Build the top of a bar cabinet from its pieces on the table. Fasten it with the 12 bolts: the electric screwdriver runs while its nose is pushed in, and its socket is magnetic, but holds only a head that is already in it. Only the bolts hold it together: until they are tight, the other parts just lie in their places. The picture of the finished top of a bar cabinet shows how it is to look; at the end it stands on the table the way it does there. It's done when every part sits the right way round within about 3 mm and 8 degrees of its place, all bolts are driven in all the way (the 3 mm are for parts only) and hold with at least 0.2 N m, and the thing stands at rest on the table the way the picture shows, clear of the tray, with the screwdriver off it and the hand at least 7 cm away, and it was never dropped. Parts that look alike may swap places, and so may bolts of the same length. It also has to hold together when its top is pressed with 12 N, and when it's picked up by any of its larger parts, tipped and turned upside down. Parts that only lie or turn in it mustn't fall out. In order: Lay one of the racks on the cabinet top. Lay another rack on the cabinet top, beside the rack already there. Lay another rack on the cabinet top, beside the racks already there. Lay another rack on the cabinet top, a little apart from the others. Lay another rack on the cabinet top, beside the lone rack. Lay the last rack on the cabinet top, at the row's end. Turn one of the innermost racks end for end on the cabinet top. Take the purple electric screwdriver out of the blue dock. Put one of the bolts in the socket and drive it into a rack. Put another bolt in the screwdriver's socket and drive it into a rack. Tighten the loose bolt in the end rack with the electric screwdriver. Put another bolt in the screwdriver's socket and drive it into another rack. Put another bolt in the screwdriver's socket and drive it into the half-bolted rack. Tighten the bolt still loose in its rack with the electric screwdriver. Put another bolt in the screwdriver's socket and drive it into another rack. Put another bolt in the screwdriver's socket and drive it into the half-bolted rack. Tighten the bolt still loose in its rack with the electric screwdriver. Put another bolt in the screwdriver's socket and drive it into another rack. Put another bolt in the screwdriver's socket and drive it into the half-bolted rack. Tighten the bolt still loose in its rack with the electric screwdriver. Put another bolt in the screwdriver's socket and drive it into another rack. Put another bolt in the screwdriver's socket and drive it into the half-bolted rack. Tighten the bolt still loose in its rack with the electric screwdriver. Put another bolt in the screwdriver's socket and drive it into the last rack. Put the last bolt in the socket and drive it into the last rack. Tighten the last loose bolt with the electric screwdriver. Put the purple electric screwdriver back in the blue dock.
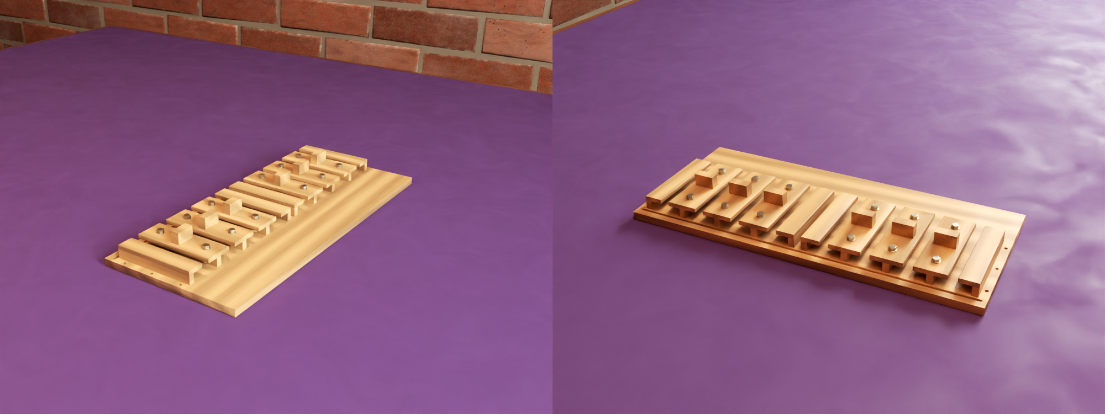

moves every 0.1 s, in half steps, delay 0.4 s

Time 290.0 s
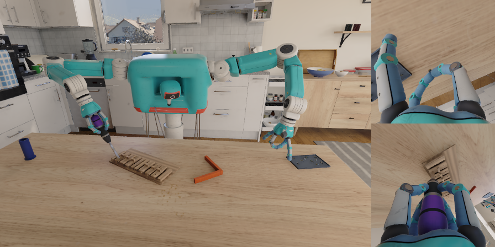C524 R404594453541590488588457478029t500480623i520500622m500522622r478500622e335533510 L598620450477597503406479475000t500505611i583500617m500494611r416500617e621525506

Rt498520489i478504488m491468479r533503479 L410486507480554525500
Rt498520489i478504488m491468479r532503479 L411486505478554525500
R501496502t498520489i478504488m491468479r532503479 L413486506474552524500
Rt498520489i478504488m491468479r532503479 L411486505472552525500
Rt498520489i478504488m491468479r532503479 L412488508472550525500e497528476
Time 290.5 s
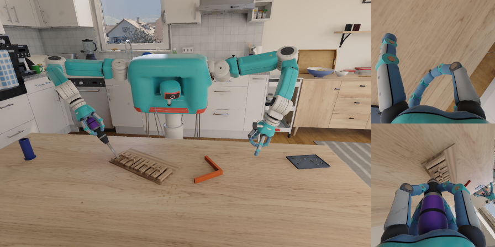C524 R400597454552584485582446480029t500480623i520500622m500522622r478500622e332534520 L573617451459591505413460529000t500505611i585500617m500494611r416500617e621528504

Rt498520489i478504488m491468479r532503479 L412488508469548526500
Rt498520489i478504488m491468479r532503479 L415486506467546526500
Rt498520489i478504488m491468479r532503479 L414486508465546525500
Rt498520490i478504488m491468479r532503480 L412486508464544525500
Rt498520490i478504488m491468479r532504480 L413486506463542527500
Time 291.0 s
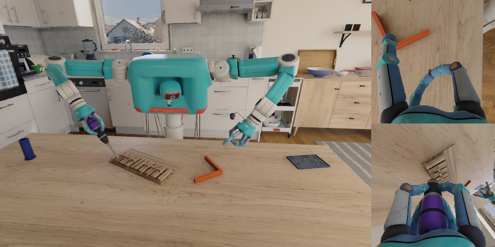C524 R400597454552584485582446480029t500480623i520500622m500522622r478500622e332534520 L549614453443582507448457574000t500505611i585500617m500494611r416500617e621535499

Rt498520489i478504488m491468479r532504479 L415486506461540526500
Rt498520490i478504489m491468479r532504480 L421488506462536524500
Rt498520490i478504489m491468479r532504480 L438490505472528519500
Rt498520489i478504488m491468478r532504479 L460492503482518511500
Rt498520490i478504488m491468479r533504479 L481494501490508505500
